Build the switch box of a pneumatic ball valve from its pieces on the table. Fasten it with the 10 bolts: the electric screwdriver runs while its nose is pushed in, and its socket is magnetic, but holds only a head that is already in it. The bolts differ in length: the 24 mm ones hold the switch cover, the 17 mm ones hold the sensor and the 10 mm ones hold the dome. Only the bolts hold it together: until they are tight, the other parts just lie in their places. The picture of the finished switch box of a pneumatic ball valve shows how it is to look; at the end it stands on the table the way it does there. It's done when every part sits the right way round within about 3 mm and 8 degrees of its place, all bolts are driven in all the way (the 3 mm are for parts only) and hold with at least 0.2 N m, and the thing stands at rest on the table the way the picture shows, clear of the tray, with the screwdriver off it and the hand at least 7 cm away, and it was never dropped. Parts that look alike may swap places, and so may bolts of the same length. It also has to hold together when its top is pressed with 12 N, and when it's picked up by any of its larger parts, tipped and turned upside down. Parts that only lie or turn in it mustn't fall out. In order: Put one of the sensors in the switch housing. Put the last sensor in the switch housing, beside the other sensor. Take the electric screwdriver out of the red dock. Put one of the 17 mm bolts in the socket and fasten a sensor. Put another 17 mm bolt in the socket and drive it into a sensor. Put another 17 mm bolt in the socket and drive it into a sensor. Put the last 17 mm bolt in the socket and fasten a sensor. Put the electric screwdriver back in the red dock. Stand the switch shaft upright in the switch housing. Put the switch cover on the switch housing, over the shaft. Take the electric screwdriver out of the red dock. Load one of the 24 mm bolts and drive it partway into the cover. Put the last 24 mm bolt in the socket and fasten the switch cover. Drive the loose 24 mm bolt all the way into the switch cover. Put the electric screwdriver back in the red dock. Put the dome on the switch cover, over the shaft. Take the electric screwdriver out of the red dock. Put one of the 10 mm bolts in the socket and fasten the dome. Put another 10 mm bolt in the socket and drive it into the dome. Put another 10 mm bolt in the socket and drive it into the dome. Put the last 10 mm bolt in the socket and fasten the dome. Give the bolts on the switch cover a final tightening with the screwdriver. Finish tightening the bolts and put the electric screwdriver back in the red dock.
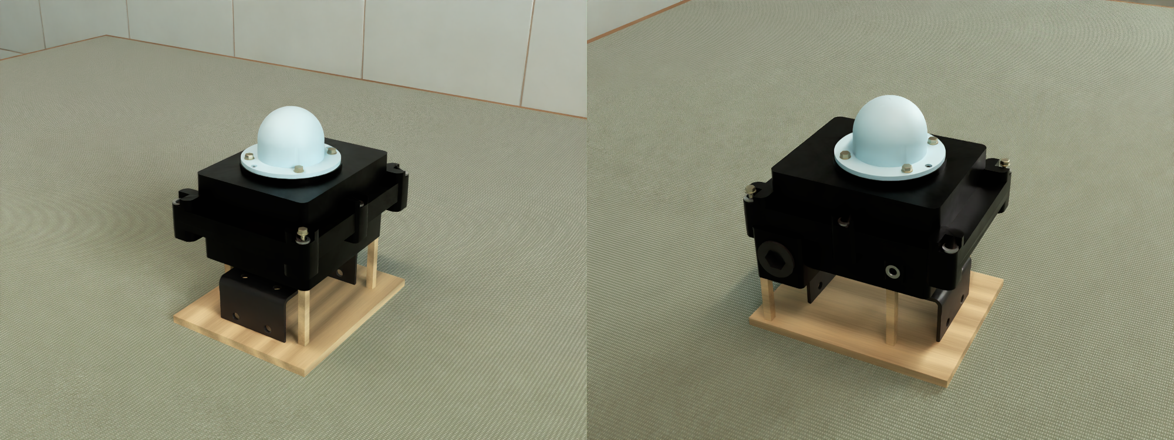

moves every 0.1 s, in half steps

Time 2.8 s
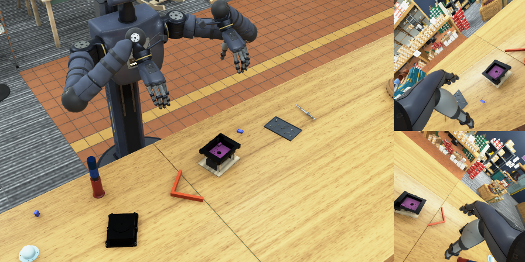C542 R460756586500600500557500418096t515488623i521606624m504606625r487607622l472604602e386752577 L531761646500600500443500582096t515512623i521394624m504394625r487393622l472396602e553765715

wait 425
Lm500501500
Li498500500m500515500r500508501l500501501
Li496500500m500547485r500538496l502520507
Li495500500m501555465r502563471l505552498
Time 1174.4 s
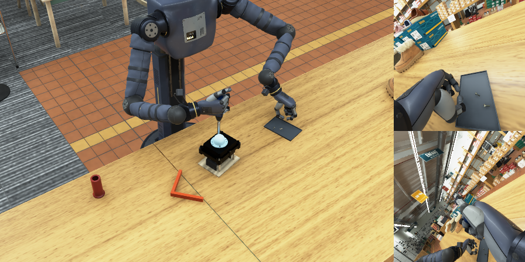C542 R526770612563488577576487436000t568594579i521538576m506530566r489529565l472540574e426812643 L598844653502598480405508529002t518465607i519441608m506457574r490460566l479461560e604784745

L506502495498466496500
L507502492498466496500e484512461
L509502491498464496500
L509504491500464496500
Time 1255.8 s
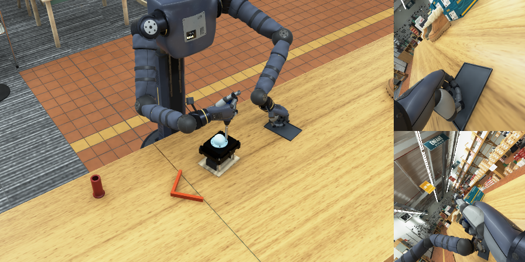C542 R532771607548489587586488451000t568594579i522537575m505529565r489528564l472540574e441807636 L591851650504600501404504472000t517460606i519450607m507455563r489457556l478458551e593769708

L499484503
L503482501
L502484499
hold
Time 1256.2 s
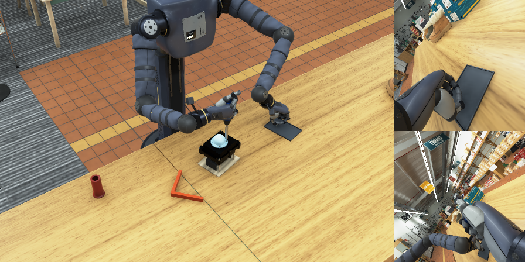C542 R532770607548489587586487451000t568594579i522537575m505529565r489528564l472540574e441807636 L591848650504600501404504472000t517460606i519450607m507455563r489457556l478458551e594767709

hold
hold
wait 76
L500494500500502500500t501496498i501503498m499500501r500500501l501501501
L501488497498506501500t500502500i499496500m499500502r500500503l500501501
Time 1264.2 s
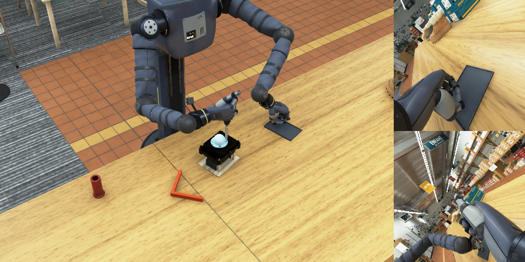C542 R532770607548489587586487451000t568594579i522537575m505529565r489528564l472540574e441807636 L591847650504600501404504473000t518460606i520450607m506455563r490457557l478459552e594767709

L505488491499516503500t500507501i498490501m499501509r501502508l501503505
L509494487499528503500t500508502i498489501m500500508r500501505l501502506
L513496485499534503500t500506501m500500507e514480511
L513498485499536503500m500501503r500500502l500500503
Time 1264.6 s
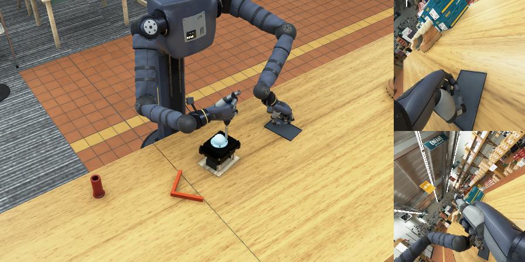C542 R532770607548489587586487451000t568594579i522537575m505529565r489528564l472540574e441807636 L593846647502600500400502494005t517468607i518438608m506456572r490459563l479461557e597764711

L510498484498536505500m500500502l500500502
L511498486498536505500r500500502
L511498486497536504500m500500501r500500502
L512498488499538503500r500501501
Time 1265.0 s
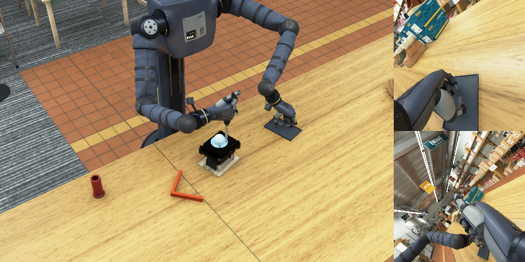C542 R532770607548489587586487451000t568594579i522537575m505529565r489528564l472540574e441807636 L595846643498600499402499522006t517468607i518438608m506456574r490459565l479461559e600761715

L512498488499538503500r500501501e516484519
L512500488497536504500
L509500487498536505500
L509500487498536505500
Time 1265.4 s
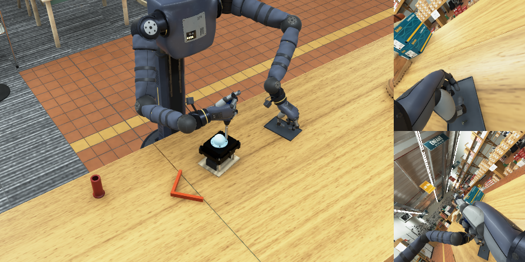C542 R532770607548489587586487451000t568594579i522537575m505529565r489528564l472540574e441808635 L597846640495600500413496548006t517468607i518438608m506457574r490460566l479461559e603759719

L509498487497536504500
L510498489497536504500e509488515
L507498488497536504500
L507498488499536503500
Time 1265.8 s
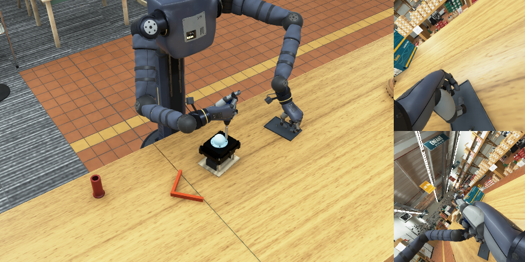C542 R532770607548489587586487451000t568594579i522537575m505529565r489528564l472540574e441807636 L599846637493600500429495570006t517468607i518438608m506457574r490460566l479461559e605757722

L508500489500538504500
L507500488498538505500
L507500488497536504500e502488499
L507498488499536503500
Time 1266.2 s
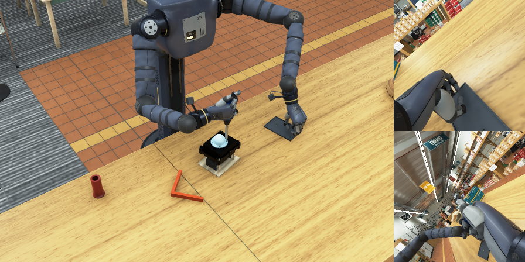C542 R532771607548489587586488451000t568594579i522537575m505529565r489528564l472540574e441808635 L601846635490599502452493588006t518468607i518438608m506457574r490460566l479461559e606755723

L502498490500536504500
L496498497498536505500
L491500504497538504500
L492500511497538504500
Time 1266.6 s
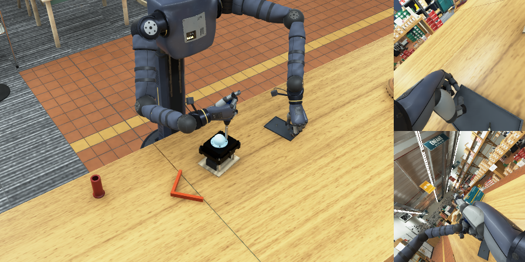C542 R532770607548489587586487451000t568594579i522537575m505529565r489528564l472540574e441808635 L600846634488599504478493597006t518468607i518438608m506457574r490460566l479461559e606753723

L489500514499538503500
L490498511499536503500
L490500511500538504500
L491500513498538505500
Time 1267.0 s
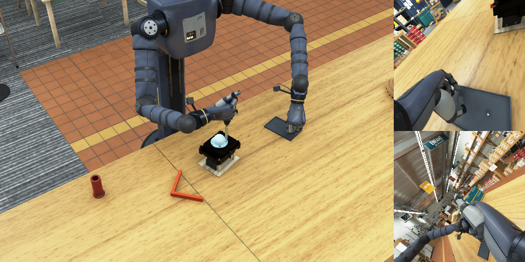C542 R532770607548489587586487451000t568594579i522537575m505529565r489528564l472540574e441808635 L598846637487599507506493600006t518468607i518438608m506457574r490460566l479461559e607759727

L491500513497538504500
L490500511499538503500
L490500511499538503500e492522497
L490500511497538504500
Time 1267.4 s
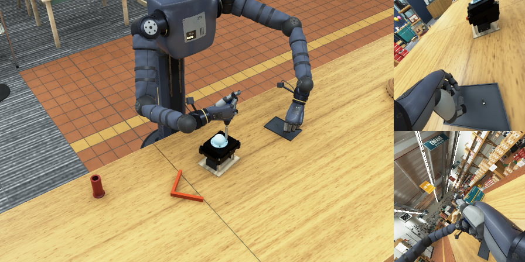C542 R532770607548489587586487451000t568594579i522537575m505529565r489528564l472540574e441808635 L596846639487599510534495594006t518468607i518438608m506457574r490460566l479461559e606766729

L491500513497536504500
L490502516500536504500
L489500514500538504500
L490500511499538503500
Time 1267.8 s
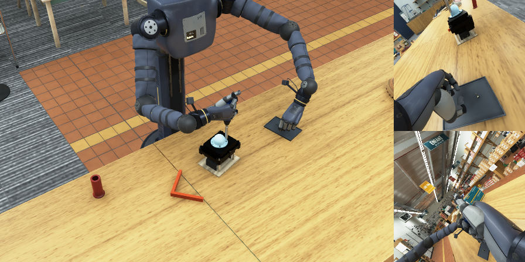C542 R532771607548489587586488451000t568594579i522537575m505529565r489528564l472540574e441807636 L593846642487598513559498581006t518468607i518438608m506457574r490460566l479461559e604770727

L490500511499536503500
L491500513499536503500e488502475
L488498512499538503500
L488498512499538503500
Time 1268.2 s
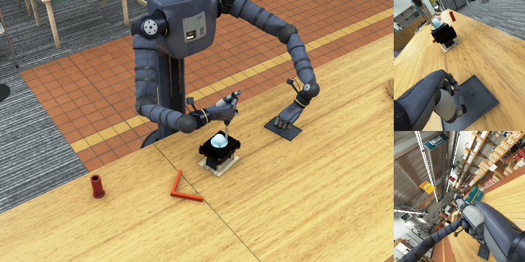C542 R532770607548489587586487451000t568594579i522537575m505529565r489528564l472540574e441808636 L591846645489598515579500561006t518468607i518438608m506457574r490460566l479461559e601771722

L484500514500536504500
L485502516500536504500
L488502517499536503500
L489502514501532502500
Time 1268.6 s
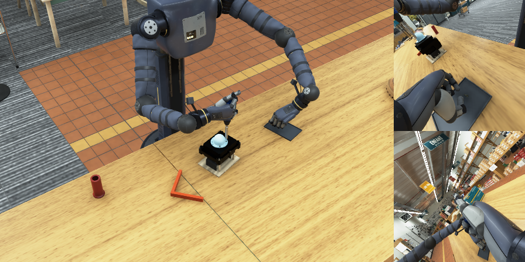C542 R532770607548489587586487451000t568594579i522537575m505529565r489528564l472540574e441808635 L588846648490598517593502538006t518468607i518438608m506457574r490460566l479461559e598773717

L492508511501522502500
L494518507501512502500
L496516506
L499508503
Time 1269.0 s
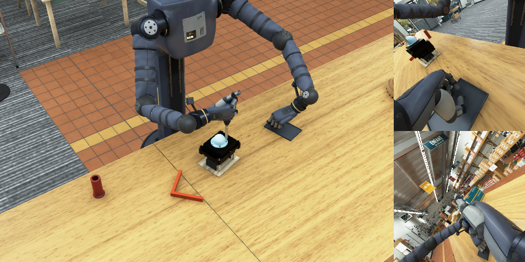C542 R532771607548489587586487451000t568594579i522537575m505529565r489528564l472540574e441808635 L587849650491598518595503530006t518468607i518438608m506457574r490460566l479461559e595775714

hold
hold
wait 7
L503502501500496500500
L504506500500494500500
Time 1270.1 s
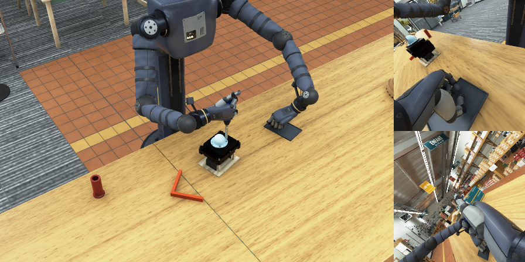C542 R532770607548489587586487451000t568594579i522537575m505529565r489528564l472540574e441808635 L588850650491598518595503531006t518468607i518438608m506457574r490460566l479461559e595775714

L504514500
L502516499500498500500
L497510499
hold
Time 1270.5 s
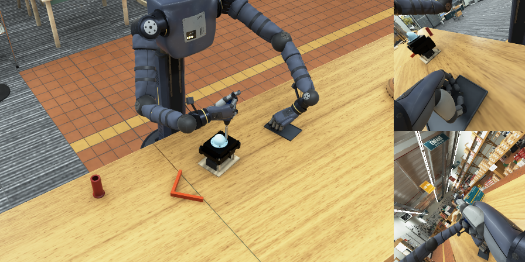C542 R532770607548489587586487451000t568594579i522537575m505529565r489528564l472540574e441808635 L588852650490598518594503534006t518468606i518438608m506457574r490460566l479461559e594776713

hold
Lt500496501i501505500
hold
Li500505500
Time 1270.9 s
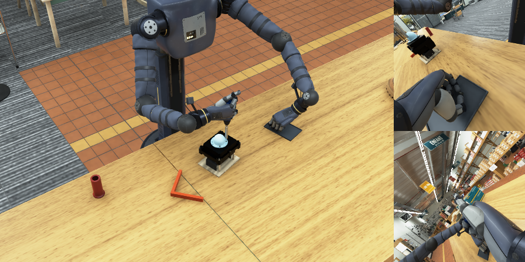C542 R532770607548489587586487451000t568594579i522537575m505529565r489528564l472540574e441808635 L588852650490598518594503534001t518465606i519442608m506457574r490460566l479461559e594776713

Li500505500
Li500505500
Lt499498500i501505499
Lt499498500i501504499
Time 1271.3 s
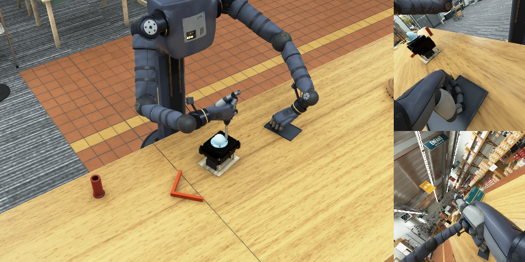C542 R532770607548489587586487451000t568594579i522537575m505529565r489528564l472540574e441808635 L588852650490598518594503534000t518463606i519447608m506457574r490460566l479461559e594776713

Lt499497500
L498504501
Lt500497501
L498502501t500501500
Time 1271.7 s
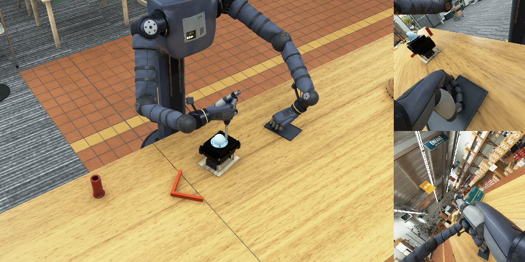C542 R532770607548489587586487451000t568594579i522537575m505529565r489528564l472540574e441808635 L588852650490598518594503534000t518461606i519448608m506457574r490460566l479461559e594776713

L498496501t500499499i500503498m500500497r500500498l500500498
L498490501r500500497l501500497
L500482500t500498499m500500497e512484506
L498480501m500500497r500500497l501499498
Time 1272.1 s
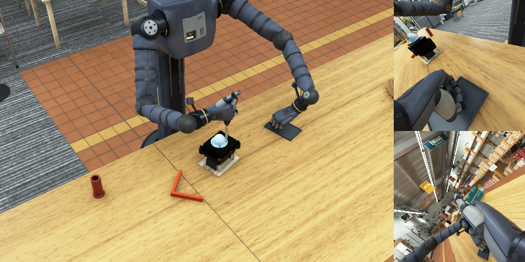C542 R532771607548489587586487451000t568594579i522537575m505529565r489528564l472540574e441808635 L588849649490598518594503533000t518462606i519449607m506457571r490460563l479461556e595775714

L499478503m500500497r500500497l500499498
L501480502m500500497
L501488502m500500497r500499498l500499498
Lm500499498
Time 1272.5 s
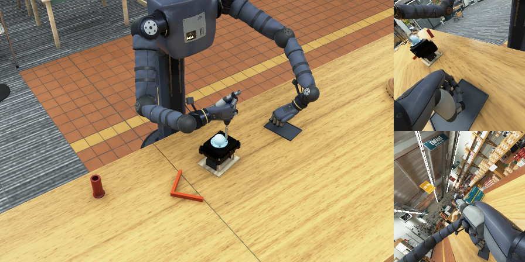C542 R532770607548489587586487451000t568594579i522537575m505529565r489528564l472540574e441808635 L588846650490598518594503533000t518462606i519449607m506457567r490459560l479459554e597773715

hold
Lr500499499
hold
hold
hold
hold
hold
hold
hold
hold
Lt500497499
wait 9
L494498505497498499500
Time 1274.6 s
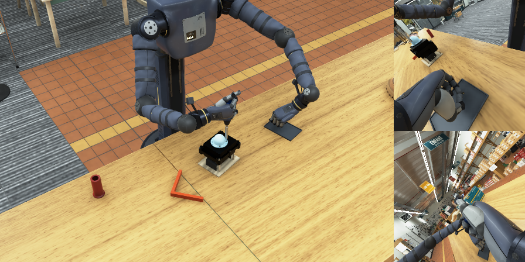C542 R532770607548489587586487451000t568594579i522537575m505529565r489528564l472540574e441808635 L588846650490598518594503533000t518462606i519449607m506456566r490458559l479459553e597773715

L482496513495496498500i501503499
L467492524492492497500
L453488536488488494500
L440488546486486493500e542480589
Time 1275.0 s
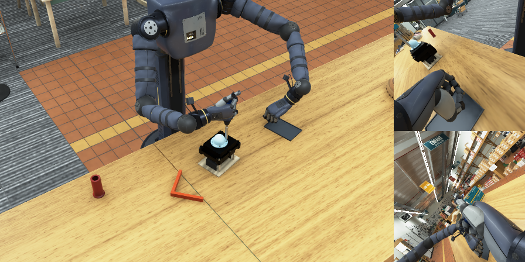C542 R532771607548489587586488451000t568594579i522537575m505529565r489528564l472540574e441808635 L580845655493599511592502540000t518462606i520449608m506456566r490458559l479459553e604771728

L431490555481482493500
L434500551482482495500
L446518541485486496500
L463528524490492498500
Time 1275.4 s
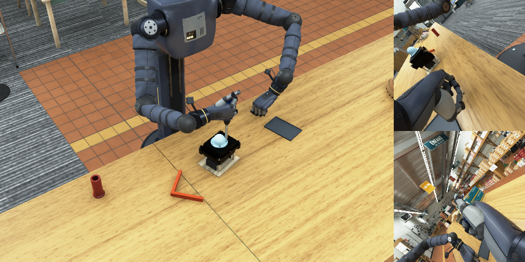C542 R532770607548489587586487451000t568594579i522537575m505529565r489528564l472540574e441808635 L567847665497600498587503550000t518462606i520449608m506456566r490458559l479459553e609769744

L483530510
L497524504
hold
hold
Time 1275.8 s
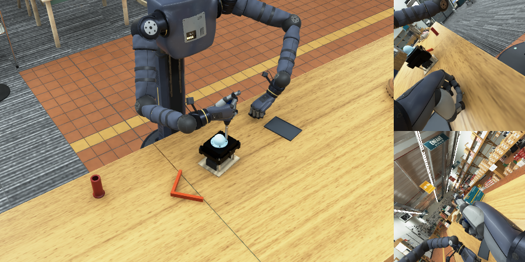C542 R532770607548489587586487451000t568594579i522537575m505529565r489528564l472540574e441808635 L566851665497600498586504550000t518462606i520449608m506456566r490458559l479459553e609771746

hold
hold
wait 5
L500506500
L500514500
